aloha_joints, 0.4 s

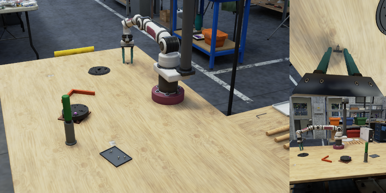R joints 90 78 32 -24 91 -1, 16 -546 773, 5 11 -99, 90 -44 0, 40. Camera 764 1471 1605, -35 -82 -45, -92 40 -1
[1.562, 1.361, 0.563, -0.411, 1.583, -0.017, 0.50]

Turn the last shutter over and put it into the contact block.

[1.562, 1.363, 0.561, -0.411, 1.582, -0.016, 0.00]
